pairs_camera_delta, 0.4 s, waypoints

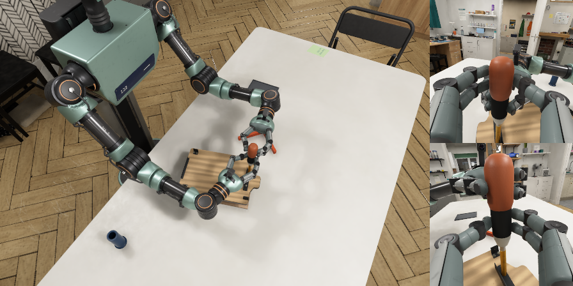R 127 58 1019, 66 -64 39, 75 54 -39, 22, tips 0 -20 145, 12 20 146, -12 20 146. L 132 23 982, -37 79 -49, -93 -29 22, 27, tips 0 22 145, 12 -22 146, -12 -22 146. Base. Camera 1088, -5 -56 -83

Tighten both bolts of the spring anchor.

R: position x=+1 y=+0 z=-1 rotation rx=-0.1 ry=-1.1 rz=-1.7 grip=-14 thumb thumb_x=+0 thumb_y=+5 thumb_z=-2 index index_x=+0 index_y=-4 index_z=-1 middle middle_x=+0 middle_y=-5 middle_z=-1 | L: position x=+0 y=-1 z=-1 rotation rx=-0.1 ry=-1.1 rz=-1.6 grip=-15 thumb thumb_x=+0 thumb_y=-33 thumb_z=-17 index index_x=+0 index_y=+27 index_z=-12 middle middle_x=+0 middle_y=+26 middle_z=-10 | base forward=+0 left=+0 turn_left=+0.0
